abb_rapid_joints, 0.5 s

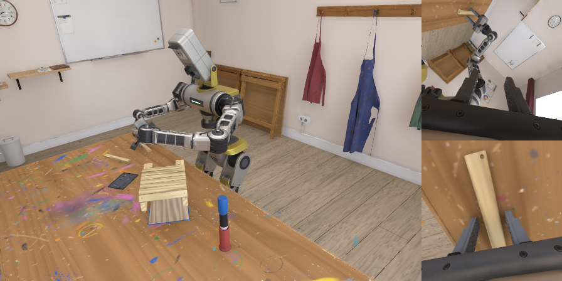R joints -41 47 37 113 -123 91 92, 221 -489 18, -1 0 -100, 99 -11 -1, 46. L joints 81 37 -78 87 -21 68 -139, 414 -3 344, -42 -89 -17, 38 -35 86, 46. Torso joints 394. Base. Camera 992 1244 868, -55 -72 -42, -77 63 -6
T_ROB_R: MoveAbsJ [-41.0,47.4,36.6,113.2,-123.2,91.4,91.8], vmax, fine, tool0;
T_ROB_R: g_MoveTo 46.1;
T_ROB_L: MoveAbsJ [81.0,36.8,-78.0,87.0,-21.2,67.7,-139.1], vmax, fine, tool0;
T_ROB_L: g_MoveTo 45.9;
Set_torso [393.6];
Set_base [0.0,0.0,0.0];

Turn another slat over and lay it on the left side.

T_ROB_R: MoveAbsJ [-40.8,47.2,35.7,112.6,-123.8,90.6,91.7], vmax, fine, tool0;
T_ROB_R: g_MoveTo 6.1;
Set_base [-0.1,0.0,0.0];
